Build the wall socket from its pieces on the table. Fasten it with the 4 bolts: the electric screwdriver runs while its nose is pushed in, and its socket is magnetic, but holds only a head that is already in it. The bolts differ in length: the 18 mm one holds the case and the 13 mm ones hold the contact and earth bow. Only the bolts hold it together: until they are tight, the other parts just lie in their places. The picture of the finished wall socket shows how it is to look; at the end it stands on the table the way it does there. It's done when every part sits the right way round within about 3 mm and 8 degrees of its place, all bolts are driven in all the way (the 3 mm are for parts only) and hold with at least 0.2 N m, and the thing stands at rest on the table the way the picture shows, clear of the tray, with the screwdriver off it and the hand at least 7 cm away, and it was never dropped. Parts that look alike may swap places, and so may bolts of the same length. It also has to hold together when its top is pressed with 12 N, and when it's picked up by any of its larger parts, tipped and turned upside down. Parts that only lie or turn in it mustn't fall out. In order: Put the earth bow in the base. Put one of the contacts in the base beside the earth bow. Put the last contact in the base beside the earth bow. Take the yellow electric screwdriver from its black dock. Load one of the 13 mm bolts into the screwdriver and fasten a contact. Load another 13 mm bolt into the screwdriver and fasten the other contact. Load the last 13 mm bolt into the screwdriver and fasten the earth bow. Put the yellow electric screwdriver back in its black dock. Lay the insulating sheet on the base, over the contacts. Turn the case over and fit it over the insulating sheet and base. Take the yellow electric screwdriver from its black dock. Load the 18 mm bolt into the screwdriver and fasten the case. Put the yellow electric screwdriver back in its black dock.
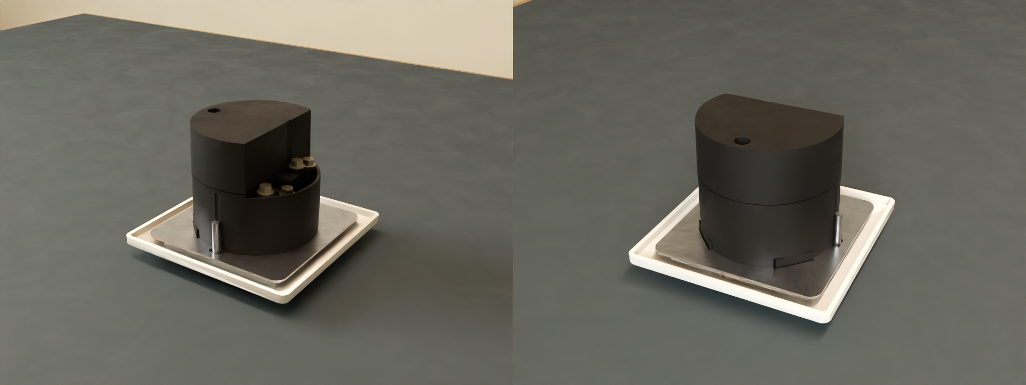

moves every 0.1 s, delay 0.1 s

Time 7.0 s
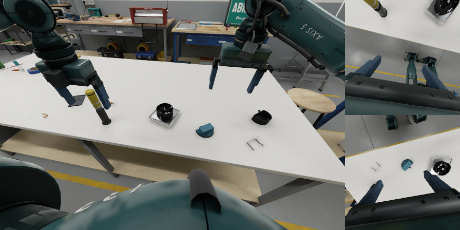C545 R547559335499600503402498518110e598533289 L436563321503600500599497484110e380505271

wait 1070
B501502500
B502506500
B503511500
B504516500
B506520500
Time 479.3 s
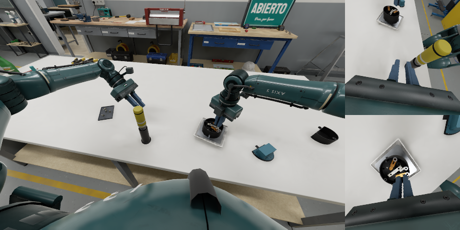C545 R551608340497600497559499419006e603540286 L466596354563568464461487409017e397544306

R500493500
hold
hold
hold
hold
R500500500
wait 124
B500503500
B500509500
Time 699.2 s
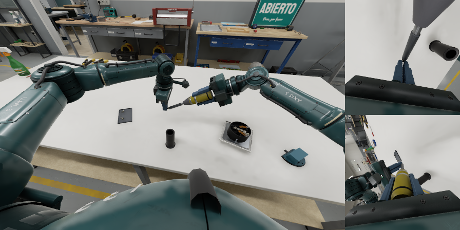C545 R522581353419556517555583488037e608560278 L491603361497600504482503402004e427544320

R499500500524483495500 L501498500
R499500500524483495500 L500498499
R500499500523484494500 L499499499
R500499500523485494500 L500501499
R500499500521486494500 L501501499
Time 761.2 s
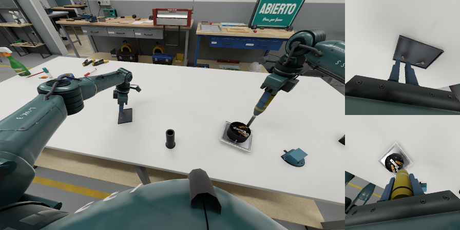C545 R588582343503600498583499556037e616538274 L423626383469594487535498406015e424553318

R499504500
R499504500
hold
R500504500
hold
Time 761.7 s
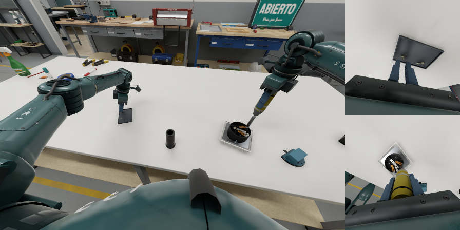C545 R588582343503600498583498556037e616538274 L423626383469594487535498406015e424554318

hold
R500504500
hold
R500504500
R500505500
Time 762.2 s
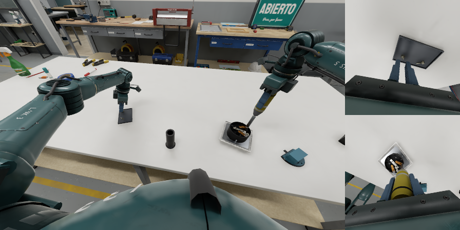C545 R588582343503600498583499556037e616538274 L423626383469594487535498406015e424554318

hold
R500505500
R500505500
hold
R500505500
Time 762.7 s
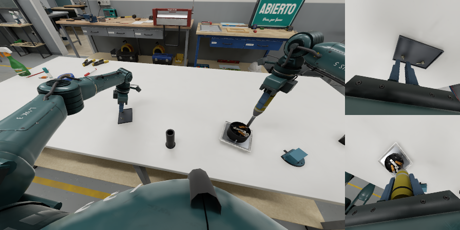C545 R588583343503600498583499556037e616538274 L423626383469594487535498406015e424554318

hold
R500505500
hold
R500505500
hold
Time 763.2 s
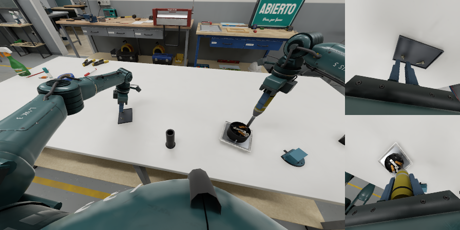C545 R588583343503600498583499556037e616538274 L423626383469594487535498406015e424554318

R500505500
R501505500
hold
R501505499
hold
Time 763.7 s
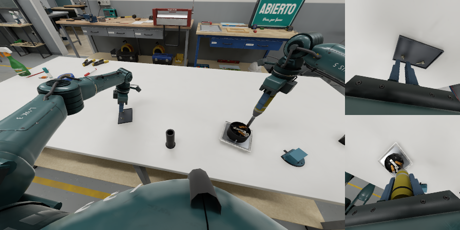C545 R588583343503600498583499556037e616538274 L423626383469594487535498406015e424554318

hold
hold
hold
hold
hold
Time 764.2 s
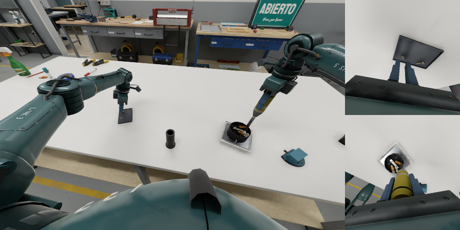C545 R588584343503600498583499556037e617538274 L423626383469594487535498406015e424553318

hold
hold
hold
hold
hold
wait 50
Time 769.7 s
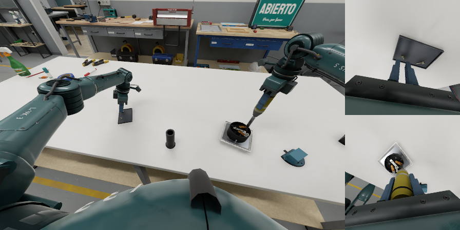C545 R588583343503600498583499556037e617538274 L423626383469594487535498406015e424553318

hold
hold
hold
hold
hold
hold
hold
hold
hold
hold
hold
hold
hold
hold
hold
hold
hold
hold
hold
hold
hold
hold
hold
hold
hold
hold
hold
hold
hold
hold
hold
hold
hold
hold
hold
hold
hold
hold
hold
hold
hold
hold
hold
hold
hold
hold
hold
hold
hold
hold
hold
hold
hold
hold
hold
hold
hold
hold
hold
hold
hold
hold
hold
hold
hold
hold
hold
hold
hold
hold
hold
hold
hold
hold
hold
hold
R500505500
R500506500
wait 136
R500506500
hold
R500507500
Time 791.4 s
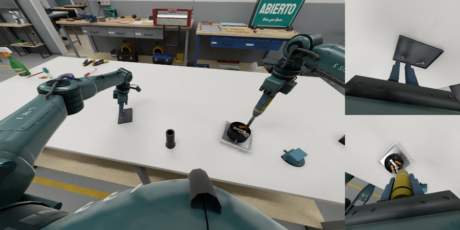C545 R588584343503600498583499556037e616539274 L423626383469594487535498406015e424553318

hold
hold
hold
hold
hold
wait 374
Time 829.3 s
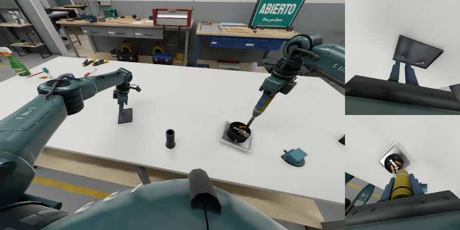C545 R588584343503600498583499556037e616539274 L423626383469594487535498406015e424554318

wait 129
R501505499
R500503500
R500500500
R500498500
R501497500
hold
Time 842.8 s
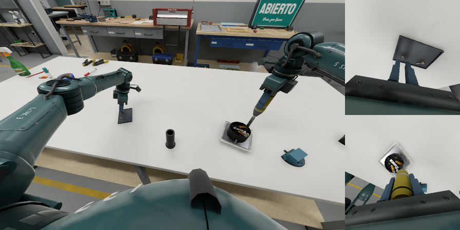C545 R588583343503600498583499556037e616538274 L423626383469594487535498406015e424553318

R500499499
R500501499
R500503499
R500505499
R500506499
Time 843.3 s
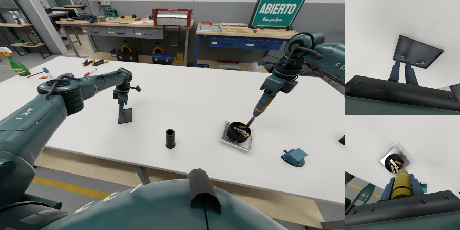C545 R588583343503600498583499556037e617538274 L423626383469594487535498406015e424553318

R500506500
R500505500499500500500
hold
hold
hold
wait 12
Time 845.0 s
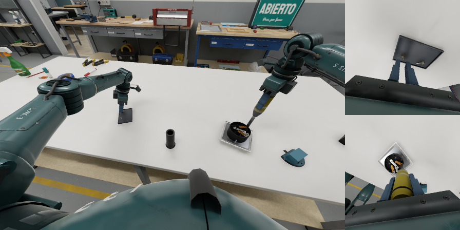C545 R588584343503600498583499556037e616539274 L423626383469594487535498406015e424553318

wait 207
R500502500 L499502500
R500499500 L498505500
R500492499 L497509499
R500484498 L497511499500501500500
R500475498 L497509499
R499475500 L498506499
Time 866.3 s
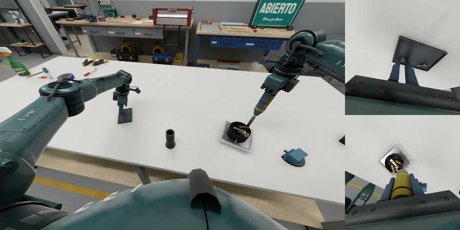C545 R588580342503600498583499556037e616537273 L422630383469594487534498406015e424555317

R499483501
R500490500
R500496500 L500501500
hold
hold
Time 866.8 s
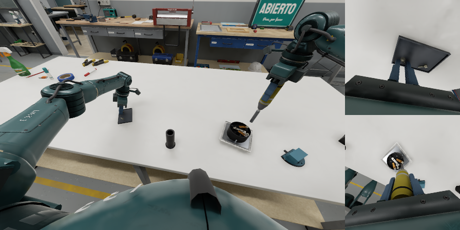C545 R588573342503600498583499556037e615534274 L421631383469594487534498406015e424556318

L500501499500500500485
hold
hold
hold
hold
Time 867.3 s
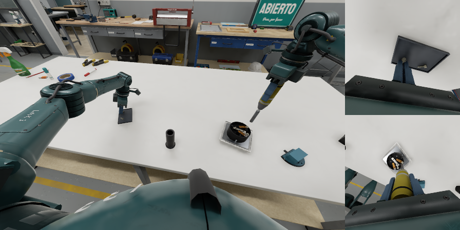C545 R588573343503600498583499556037e615534274 L421631383469594487534498406003e424556318

hold
hold
hold
hold
hold
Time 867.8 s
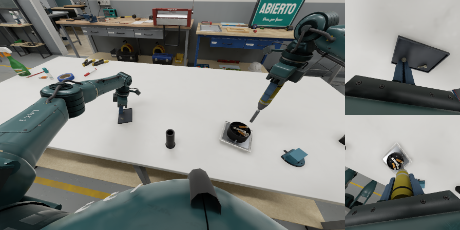C545 R588573343503600498583499556037e615534274 L421631383469594487534498406003e424556318

hold
hold
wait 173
R497499500500500501500 L500499500
R492500501501501503500 L500497500
R481503502502502507500 L502489499
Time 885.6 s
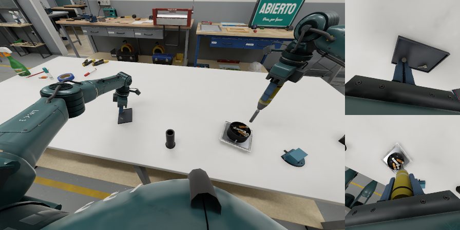C545 R587573343502600498583500556037e615534274 L422631382469594487534498406004e424556317

R470506502503503512500 L505482498499501499500
R459509503505504517500 L514480495498504497500
R451511505505506520500 L526482492498507496500
R447511507505506522500 L536485489497509495500
R446510508505506523500 L543488487496512493500
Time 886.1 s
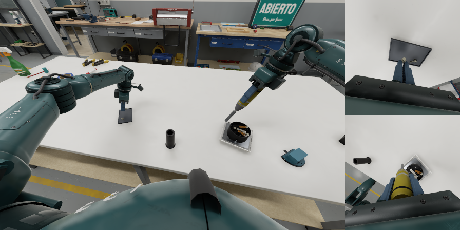C545 R567578345474596506584520550037e616540274 L430622380472595487526495404004e419551317

R446510508504506523500e497520501 L546491485496513492500
R446509509504505523500 L547493485496513492500
R447508508504505523500 L548494485496513492500e508496503
R449509507503505522500 L550495484497514492500
R455510506502504519500 L550494484497514492500
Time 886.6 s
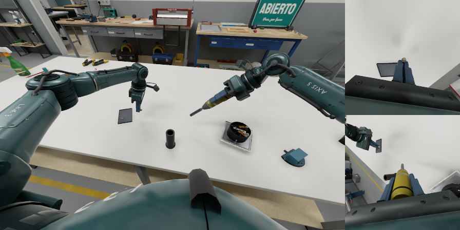C545 R538583349438577517574550544037e613552275 L455618372482597486501486401004e421549318

R461510505502502515500 L550495485497514492500
R471511505502502509500 L549495485498514492500
R481509504501501505500 L549494486499513492500
R490505502 L543494488499512493500e517498504
R496502501e498499502 L536496491499510494500
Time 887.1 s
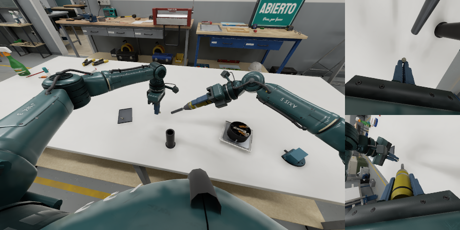C545 R522588352425563520565563543037e608563277 L482614364493599486474484405004e429550320

R498500500 L524497494499507495500
L513499496
L505501498500501499500
L502499500
hold
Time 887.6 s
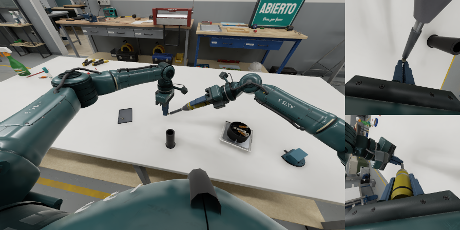C545 R521589352425563521565563543037e607563278 L491614361497599485465485408004e434549321

hold
hold
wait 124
L502500499
L504500499
L503499499
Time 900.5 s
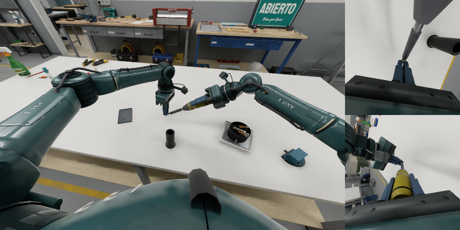C545 R521589352425563521565563543037e607563278 L492614361497599485465485408004e434549321

hold
L501498500
L503498500
L503498499
R501499500501499500500 L502498499
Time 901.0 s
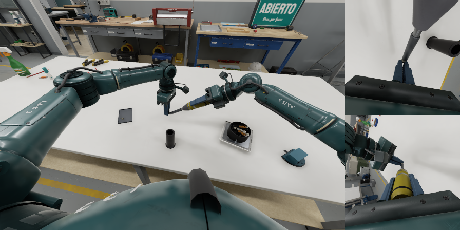C545 R521589352425563521565563543037e607563278 L493613361497599485465485408004e435549321

R500499500508494498500
R499500500517487495500 L501498500
R499500499522483493500 L500498499
R500500499522482493500 L500499498
R501500500522482493500 L500501498
